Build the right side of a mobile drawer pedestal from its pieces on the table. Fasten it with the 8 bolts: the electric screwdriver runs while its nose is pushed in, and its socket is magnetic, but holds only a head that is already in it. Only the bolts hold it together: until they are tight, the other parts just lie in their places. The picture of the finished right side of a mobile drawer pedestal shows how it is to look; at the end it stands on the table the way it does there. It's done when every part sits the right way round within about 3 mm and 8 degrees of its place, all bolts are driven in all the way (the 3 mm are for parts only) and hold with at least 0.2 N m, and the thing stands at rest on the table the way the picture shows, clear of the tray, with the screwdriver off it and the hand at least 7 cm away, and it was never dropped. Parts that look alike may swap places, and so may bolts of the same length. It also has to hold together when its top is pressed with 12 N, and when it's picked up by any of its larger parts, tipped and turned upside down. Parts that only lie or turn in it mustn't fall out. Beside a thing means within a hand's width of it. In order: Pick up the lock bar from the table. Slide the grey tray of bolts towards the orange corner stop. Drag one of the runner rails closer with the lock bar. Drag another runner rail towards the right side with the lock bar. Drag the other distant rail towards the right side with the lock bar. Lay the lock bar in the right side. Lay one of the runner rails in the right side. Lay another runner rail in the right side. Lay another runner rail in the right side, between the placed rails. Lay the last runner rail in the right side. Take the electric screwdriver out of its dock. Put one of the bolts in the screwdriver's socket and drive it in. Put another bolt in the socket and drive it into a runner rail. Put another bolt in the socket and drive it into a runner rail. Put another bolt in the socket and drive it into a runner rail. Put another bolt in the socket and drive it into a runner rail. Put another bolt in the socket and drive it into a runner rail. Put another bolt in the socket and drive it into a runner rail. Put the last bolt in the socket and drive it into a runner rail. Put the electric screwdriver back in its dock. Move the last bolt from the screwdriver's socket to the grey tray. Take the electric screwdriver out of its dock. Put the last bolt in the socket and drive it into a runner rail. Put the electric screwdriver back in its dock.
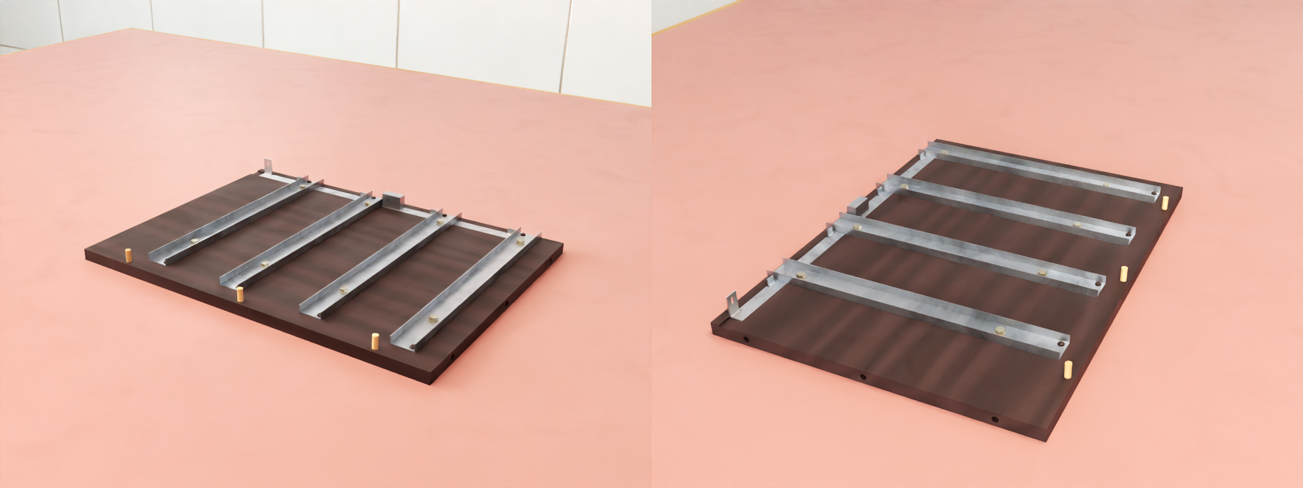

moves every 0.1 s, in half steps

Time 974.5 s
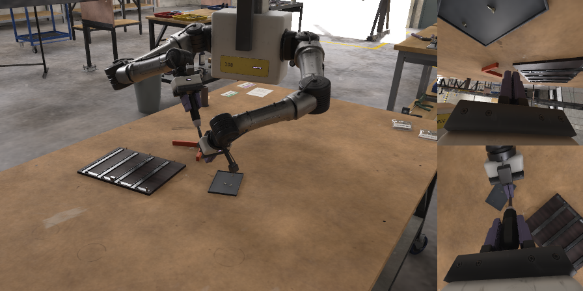C525 R480615572529579447413500452027e403606641 L493651551471581552413501450002e578597561

L500496500488500492500
L501496498486500491500
L499496497487500494500
L499496497487500494500
L499496497486500491500
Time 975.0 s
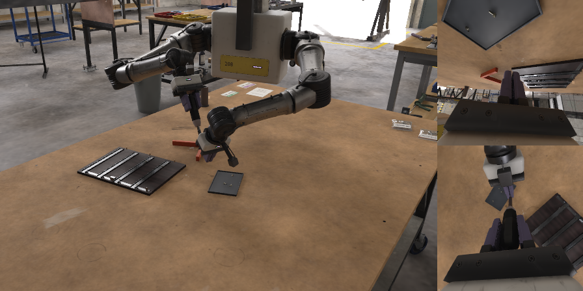C525 R480615572529579446412499452027e403605641 L493650550477588541413500450002e577592560

L500496500486500491500
L500496500486500493500
L501494498486500493500
L501496498488500492500
L499494497488500492500
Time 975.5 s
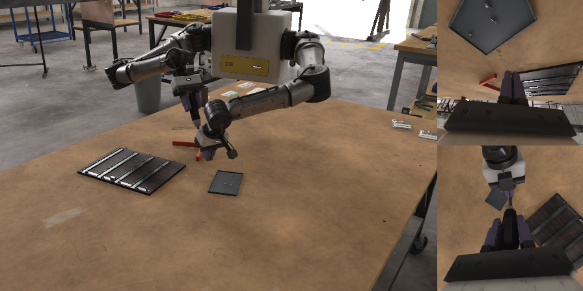C525 R480615572529579447412499452027e403605641 L493650550483594530413500450002e576587559

L498496499491500496500
hold
L500498500500500500500
hold
L500498500500500500500
hold
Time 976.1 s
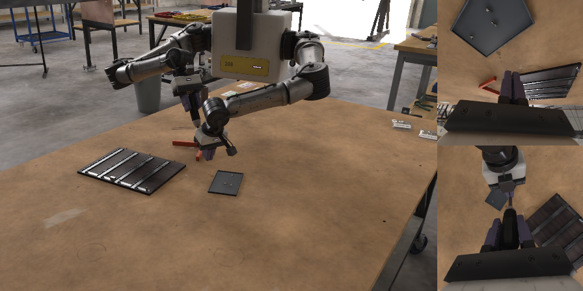C525 R480615572529579447412499452027e403605641 L493649550486596525413501450002e575585559

L497496501
L496494503
L496490505
L496490505
L496490505
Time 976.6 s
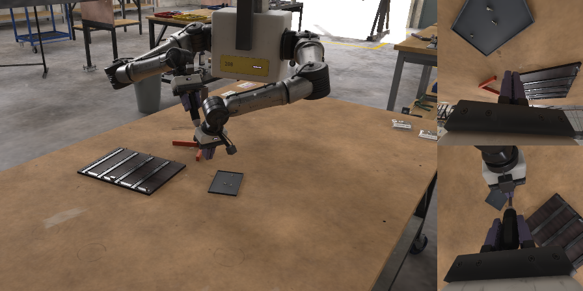C525 R479615572529579447412499452027e403605641 L493649550487596525413501450002e575585559

hold
L497494501
L498500499
L501504498
L501504498
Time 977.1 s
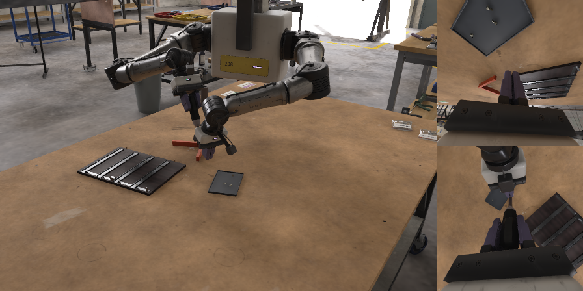C525 R479615572528580447412499452027e403605641 L493649550486596525413501450002e575585559

hold
L501502498
hold
hold
hold
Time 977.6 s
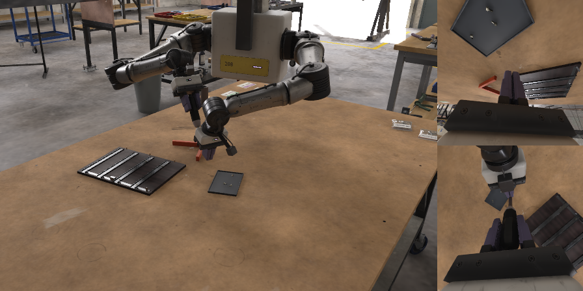C525 R480616572529580447412499452027e403605641 L493649550486596525413500450002e575585559

hold
hold
L500502500500500500515
L500502500500500500508
hold
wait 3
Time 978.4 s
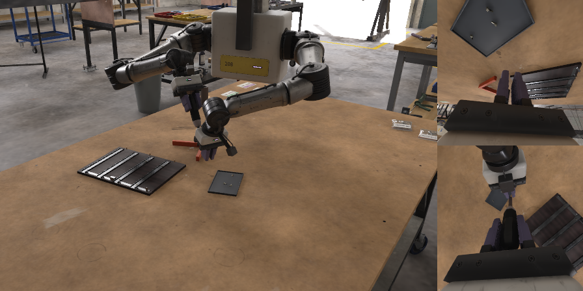C525 R480616572529579447413500452027e403606641 L493649550486596525413501450010e575586559

hold
hold
L499502497
L503510495
L503516493504500502500
L503516493511500505500
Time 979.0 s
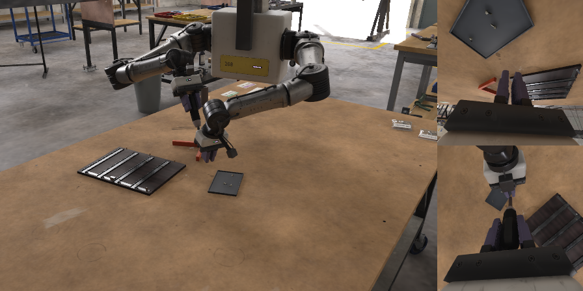C525 R480616572529579447413500452027e403606641 L494651549486595526413501450010e575587559

L502514496517500511500
L502514496523500513500
L504514497526500515500
L502514496526500515500
L501514498524500514500
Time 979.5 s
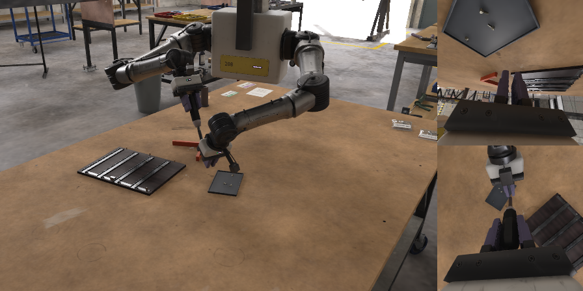C525 R480616572529579447413500452027e403606641 L494655548476586545413501451010e577596561

L499510497517500511500
L501506498510500507500
L501502498505500503500e499500497
hold
hold
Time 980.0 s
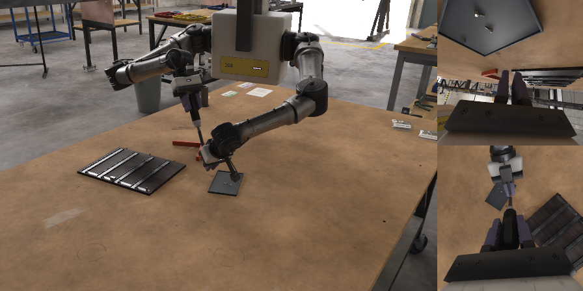C525 R480616572529580447413500452027e403606641 L494657548471580553413501451010e576599561

hold
hold
hold
hold
hold
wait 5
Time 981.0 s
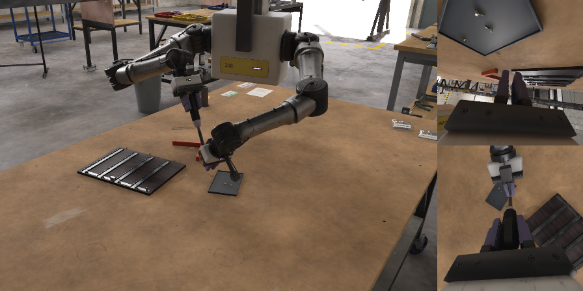C525 R480616572529579447413500452027e403606641 L494657548471580552413501451010e576599561

hold
hold
hold
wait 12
R493500501502500501500 L500500500499502502500
R478502505505500503500 L503500504497508501500
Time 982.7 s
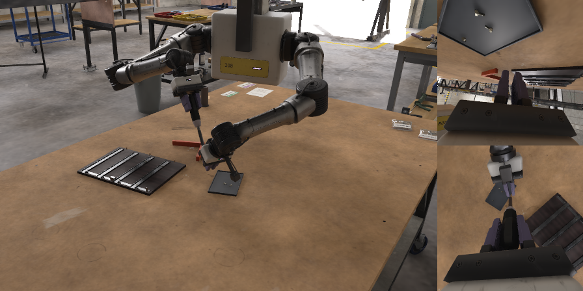C525 R479616572529580447413500452027e403606641 L494657548471580552413501451010e576599561

R454506509510500507500 L508500506493518501500
R429510514517500511500e469474536 L514500507490528502500
R411512519521500512500 L522500506487538505500
R402514519523500513500 L529502505482550505500
R404514520524500514500 L534504503478560505500
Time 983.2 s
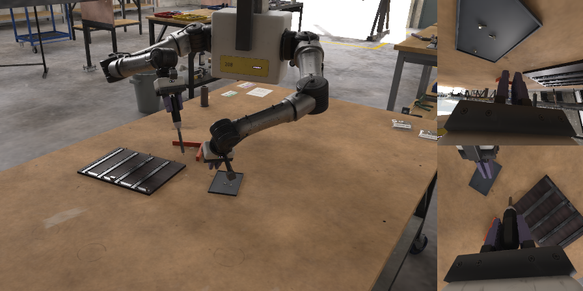C525 R464618575522588458413499451027e396601650 L498657549481584551404495473010e576597561

R403510522524500514500 L535502497475568506500
R403506522524500514500 L531500491474572508500
R402504524524500514500 L526500484474572508500e497476496
R402502524524500514500 L522504477474572508500
R402502524524500514500 L518506473474572508500
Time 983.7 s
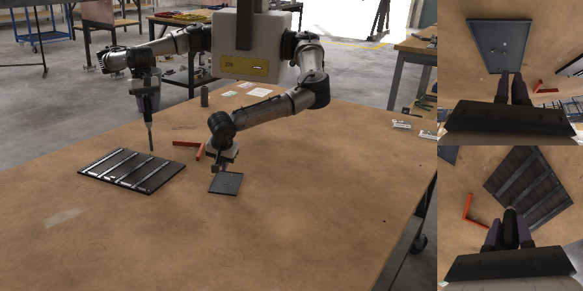C525 R436621582510598481413500451027e391595659 L506657545505594533409490541010e577592560

R410504521521500512500 L511510472475570506500
R428514516517500511500 L504512473477566507500
R455524510512500508500 L498518477480556506500e492490498
R479530503e497504505 L499522479483544503500
R495526502 L498526486488530503500
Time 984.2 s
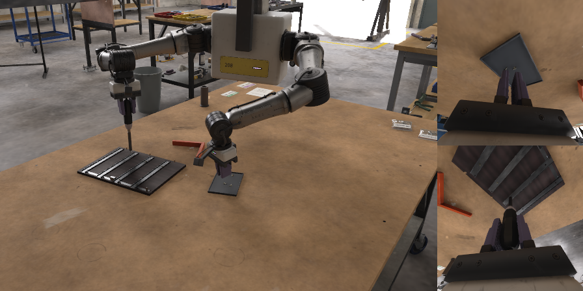C525 R420626585502600495413499451027e389594662 L507661538512599509445499583010e575590560

R498512499 L497530492
L496528498
L498516499500500500500
hold
hold
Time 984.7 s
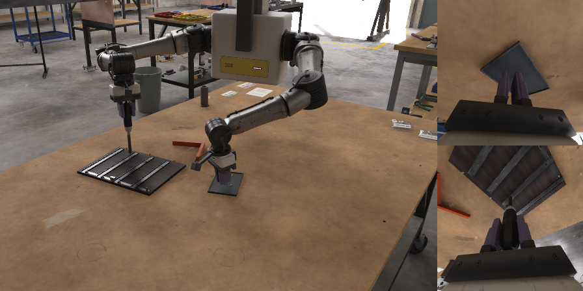C525 R420628585502600495413499451027e389594663 L506666538511599506450501587010e574593560

hold
hold
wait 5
R499502502
R497510505
R496516509502500501500
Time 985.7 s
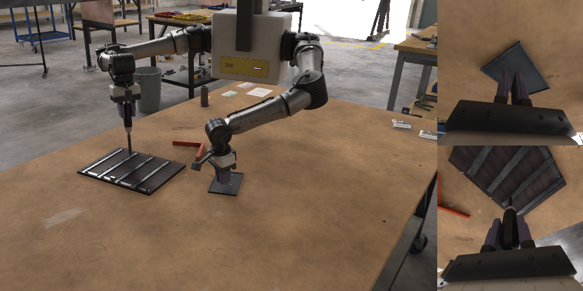C525 R420629586502600495413499451027e389594663 L506666537511599506450501587010e574593560

R497514507
R498510504
R500508500
R500506500
R500506500
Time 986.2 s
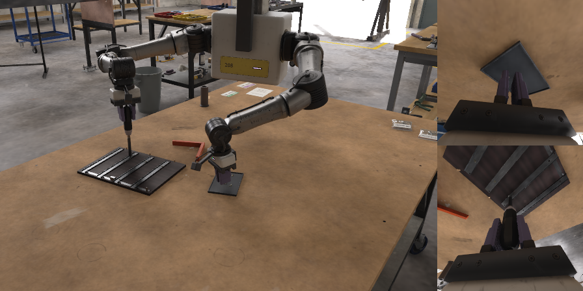C525 R419632587502600495413499451027e388596664 L506666537511599506450501587010e574593560

hold
R498502499
hold
hold
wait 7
R499500502
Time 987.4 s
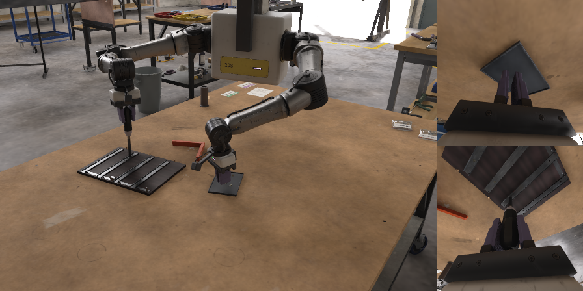C525 R419633587502600495413499451027e388596664 L506666538511599506450501587010e574593560

R499502502
R500504500
R500504500
R500506500
R499510502
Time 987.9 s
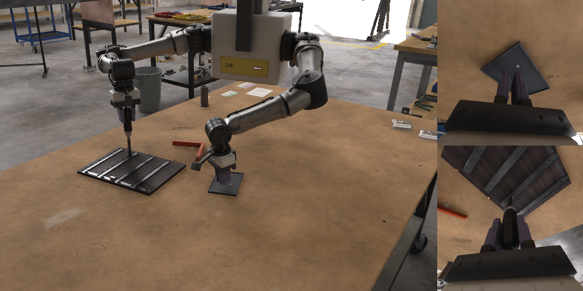C525 R419633587502600495413499451027e388596665 L506666537511599506450501587010e574593560

R499510502
R500510500
R500510500
hold
hold
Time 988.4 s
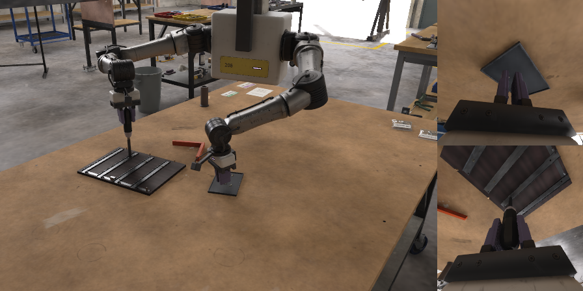C525 R419634587502600496413500451027e389596665 L506666537511599506450501587010e574593560

hold
hold
hold
hold
hold
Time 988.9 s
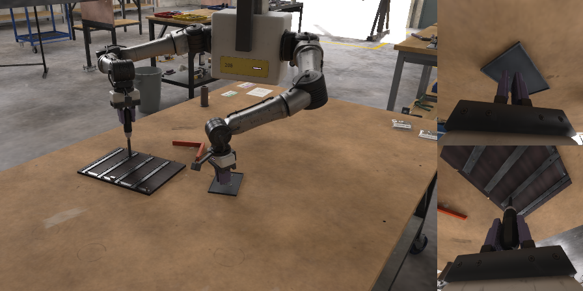C525 R419634587502600496413500451027e389596665 L506666537511599506450501587010e574593560

hold
hold
hold
hold
hold
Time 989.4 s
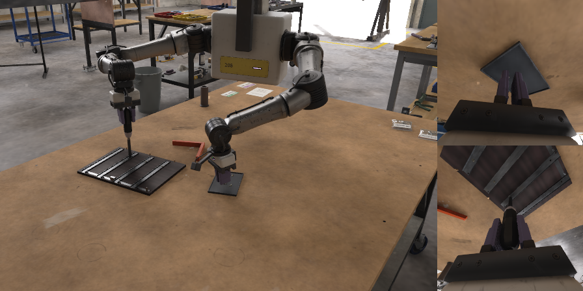C525 R419634587502600495413500451027e389597665 L506666537511599506450501587010e574593560

hold
hold
hold
hold
hold
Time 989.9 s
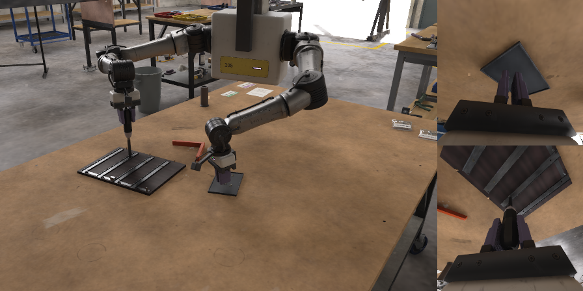C525 R419634587502600495413500451027e388597665 L506666537511599506450501587010e574593560

hold
hold
R502506501
hold
hold
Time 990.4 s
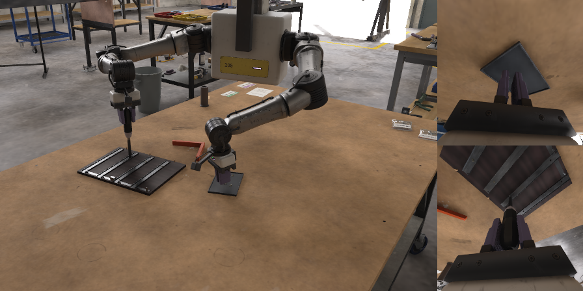C525 R419634587502600495413499451027e389597665 L506666537511599506450501587010e574593560

R500504500
hold
hold
hold
hold
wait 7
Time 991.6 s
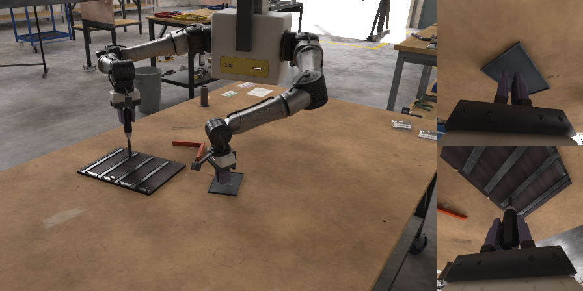C525 R419634587502600496413499451027e389597665 L506666537511599506450501587010e574593560

hold
hold
hold
hold
hold
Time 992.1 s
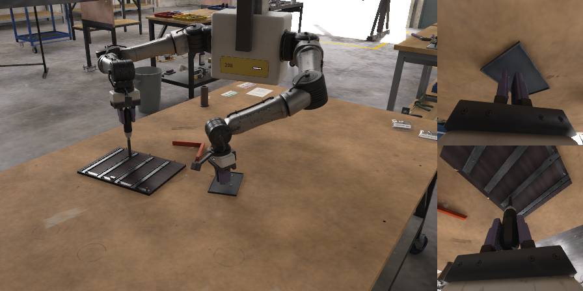C525 R419634587502600496413499451027e389597665 L506666537511599506450501587010e574593560

hold
hold
hold
hold
R502506501
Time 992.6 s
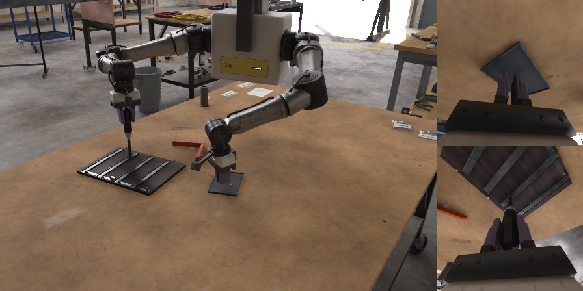C525 R419634587502600496413499451027e389597665 L506666537511599506450501587010e574593560

hold
R500508500
R500508500
hold
R502508501
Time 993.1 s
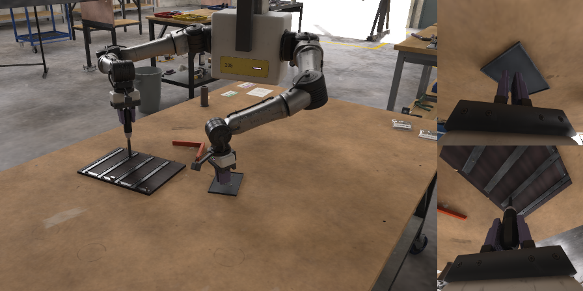C525 R419634587502600496413499451027e389597665 L506666537511599506450501587010e574593560

hold
hold
R500508500
hold
hold
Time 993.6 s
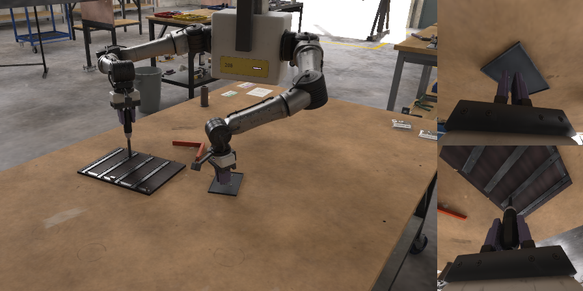C525 R419634587502600496413500451027e389597665 L506666537511599506450501587010e574593560

hold
hold
hold
hold
hold
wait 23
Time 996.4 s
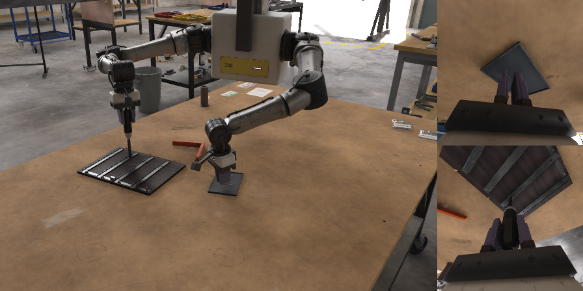C525 R419634587502600496413500451027e389597665 L506666537511599506450501587010e574593560

hold
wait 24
R502504501 L502502501498500504500
R502500501 L502504501496500509500
R502496501 L504508502490502515500
R500494500 L504510502488502521500
